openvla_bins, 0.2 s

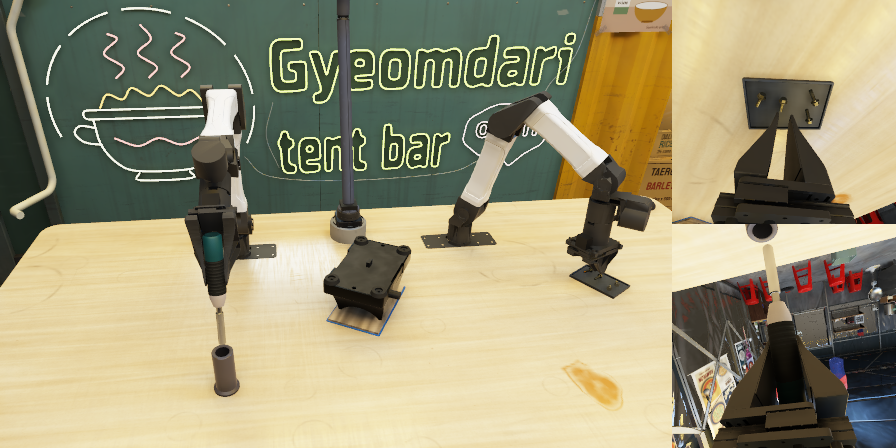R -206 93 909, 11 79 -60, 99 -6 11, 32. L 639 107 1284, 3 89 45, 48 38 -79, 15. Camera 761, 1 -87 -49

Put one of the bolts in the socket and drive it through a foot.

128 128 128 128 128 128 73 127 129 129 128 128 128 49
